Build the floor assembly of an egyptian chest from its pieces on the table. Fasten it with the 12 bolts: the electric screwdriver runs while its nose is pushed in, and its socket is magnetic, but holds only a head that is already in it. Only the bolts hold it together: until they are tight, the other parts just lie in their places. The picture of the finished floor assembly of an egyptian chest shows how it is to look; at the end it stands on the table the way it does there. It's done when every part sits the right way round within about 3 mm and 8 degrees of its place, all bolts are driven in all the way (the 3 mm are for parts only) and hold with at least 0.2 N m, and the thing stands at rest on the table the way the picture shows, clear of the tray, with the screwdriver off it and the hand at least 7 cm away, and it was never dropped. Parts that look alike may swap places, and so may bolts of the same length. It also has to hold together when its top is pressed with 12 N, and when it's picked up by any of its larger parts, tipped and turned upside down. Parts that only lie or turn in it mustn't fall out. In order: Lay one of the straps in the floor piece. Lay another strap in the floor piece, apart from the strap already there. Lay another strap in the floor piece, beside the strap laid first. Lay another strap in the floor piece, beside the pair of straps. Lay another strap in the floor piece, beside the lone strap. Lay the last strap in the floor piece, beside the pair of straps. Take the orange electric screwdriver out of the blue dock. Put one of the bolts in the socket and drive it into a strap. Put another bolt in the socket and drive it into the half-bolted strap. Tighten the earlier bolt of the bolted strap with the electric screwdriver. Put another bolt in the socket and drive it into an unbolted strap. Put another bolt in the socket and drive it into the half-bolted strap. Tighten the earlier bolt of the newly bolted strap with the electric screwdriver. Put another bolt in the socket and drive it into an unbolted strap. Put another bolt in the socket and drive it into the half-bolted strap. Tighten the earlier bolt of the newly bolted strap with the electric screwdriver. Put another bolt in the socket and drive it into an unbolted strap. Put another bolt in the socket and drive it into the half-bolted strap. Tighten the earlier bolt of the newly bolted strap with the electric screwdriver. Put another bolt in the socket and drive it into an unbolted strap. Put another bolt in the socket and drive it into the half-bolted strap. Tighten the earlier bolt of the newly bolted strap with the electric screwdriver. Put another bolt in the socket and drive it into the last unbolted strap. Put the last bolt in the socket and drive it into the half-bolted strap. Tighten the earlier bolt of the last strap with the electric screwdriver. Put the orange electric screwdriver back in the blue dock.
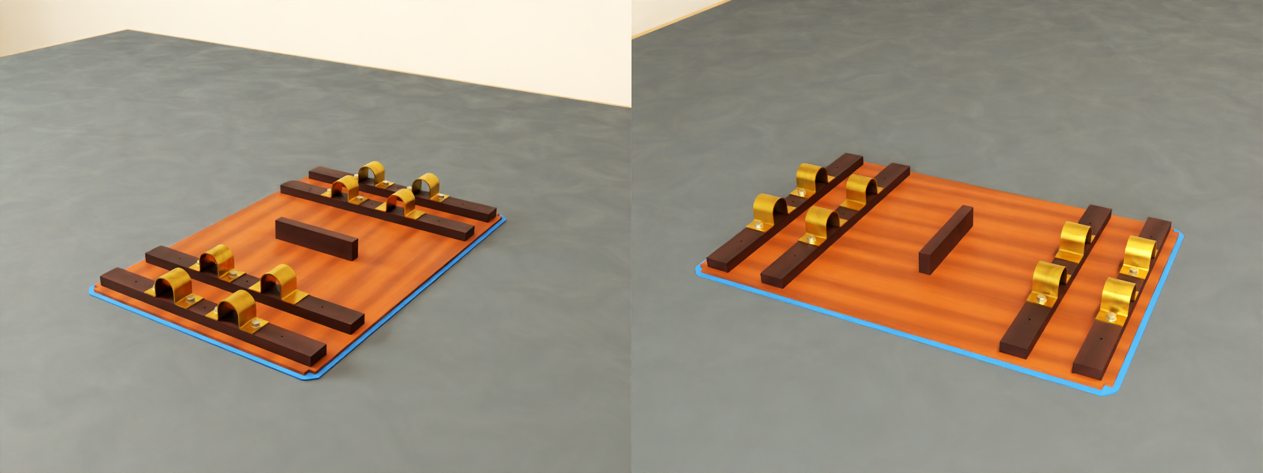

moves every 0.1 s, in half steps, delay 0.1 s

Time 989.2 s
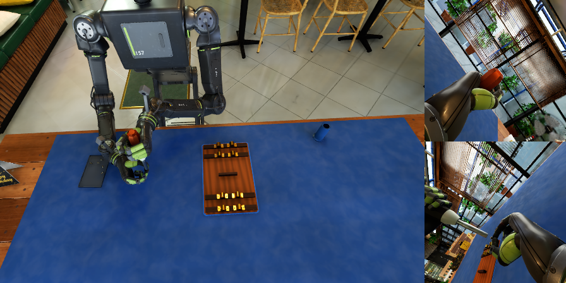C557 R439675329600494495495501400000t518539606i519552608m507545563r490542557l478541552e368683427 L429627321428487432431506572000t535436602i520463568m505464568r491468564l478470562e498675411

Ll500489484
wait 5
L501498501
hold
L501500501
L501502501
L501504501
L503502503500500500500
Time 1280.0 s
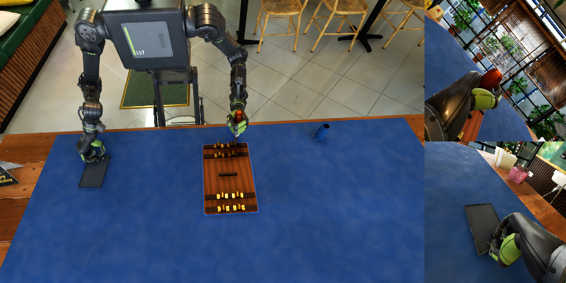C557 R370703360517597482427500431000t517535606i518559608m506543573r490541564l478540557e347680451 L509660363429495430430512570000t535436602i520463568m506464568r491468563l478470561e529671488

Rr500499501l500500501
Rl500500501
Rr500499501
hold
hold
hold
hold
hold
hold
Lr499488490
hold
hold
hold
Li500490490
Ll499490485
hold
Li501490490
hold
hold
Ll500490485
hold
hold
hold
hold
Li502490490
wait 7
Li501490490
Lm499490492
hold
R500498500500498500500
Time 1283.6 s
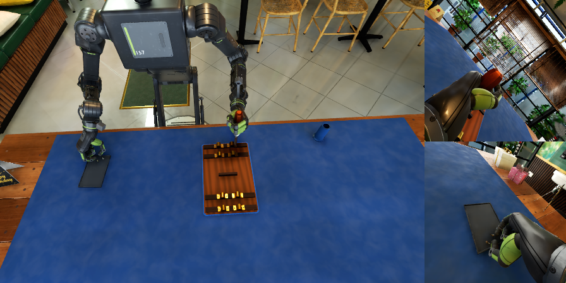C557 R370703361517597482427500431001t517535606i518559608m506543574r490540566l478540559e346680452 L509660363429495430430512570000t535436602i520463568m505464568r491468564l478470561e529671488

R499498499500492500500
R499498499500484500500
R497498497499474499500
R496498496499462499500
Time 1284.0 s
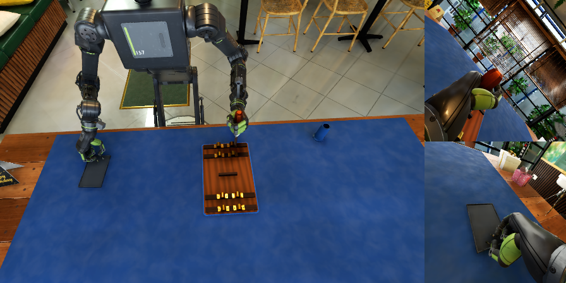C557 R370702360519597484436500423001t517535606i518559608m506543574r490540566l478540559e342678453 L509660363429495430430512570000t535436602i520463568m505464568r491468564l478470561e529671488

R496498496500450500500
R494496494500444500500 Lm500490491
R496496493500442500500e427438495
R497498494500440500500 Ll500489485
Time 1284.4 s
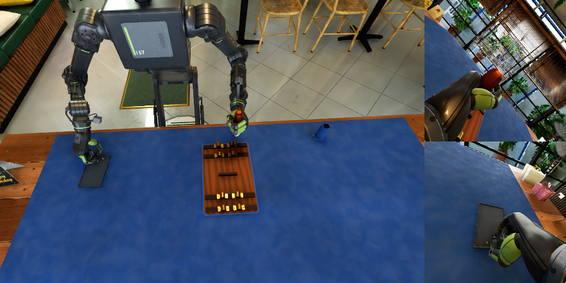C557 R370702360523597492465500406001t517535606i518559608m506543574r490540566l478540559e332671454 L509660363429495430430512570000t535436602i520463568m505464568r491468564l478470561e529671488

R497498494500438497500
R497498494500440497500
R497498491500438500500
R497498491500440500500
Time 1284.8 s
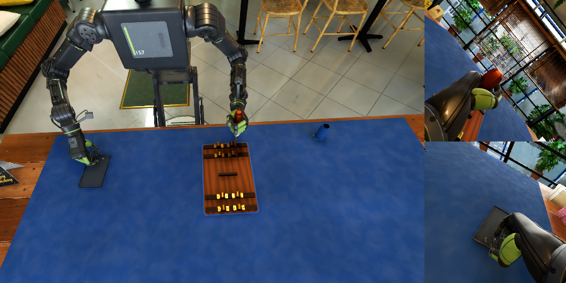C557 R369702359524597503510500401001t517535606i518559608m506543574r490540566l478540559e319657449 L509660363429495430430512570000t535436602i520463568m505464568r491468564l478469561e529671488

R497498491499440499500e487474463
R499498493499440499500
R500498494501440499500
R500498494501438499500
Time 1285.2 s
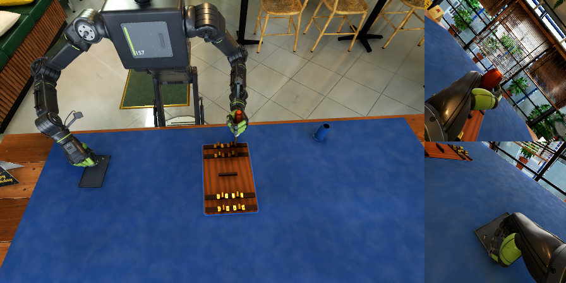C557 R369702358520597515557500418001t517535606i518559608m506543574r490540566l478540559e316650439 L509660362429495430430512570000t535436602i520463568m505464568r491468564l478469561e529671488

R502500493500438500500
R502500493500438500500 Lr498489490
R500500494500438500500
R500500494500440500500
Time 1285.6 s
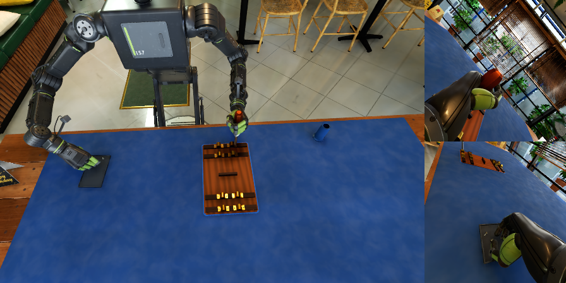C557 R369702357513597522585500447001t517535606i518559608m506543574r490540566l478540559e320653430 L509660362429495430430512570000t535436602i520463568m505464568r491468564l478469561e529671488

R502500496500440500500 Lm500490491
R502500496500442500500
R500500497499450501500
R499500499499460501500 Ll500490486
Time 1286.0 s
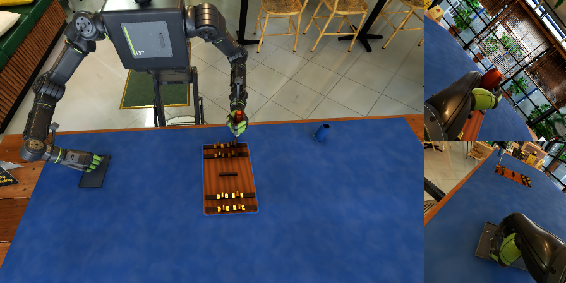C557 R368702356502597525600500492001t517535606i518559608m506543574r490540566l478540559e329654414 L509660362429495430430512570000t535436602i520463568m506464568r490468564l478470561e529671488

R500500500500472500500
R500500500500482500500
R499500501500490500500
hold
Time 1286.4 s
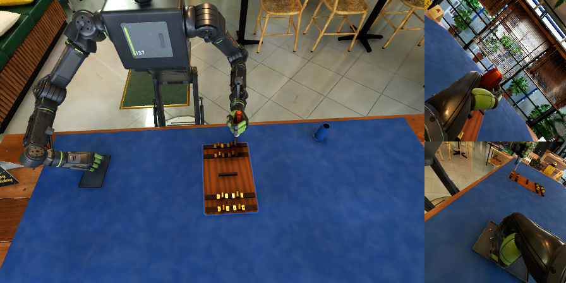C557 R368703356498597525600500508001t517535606i518559608m506543574r490540566l478540559e331653410 L509660362429495430430512570000t535436602i520462568m505464568r490468564l478469562e529671488

hold
hold
hold
Lr499489490
Ll499490485
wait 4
Ll500490485
hold
hold
R501498501
R504502502500498500500
R507506504 Li500490490
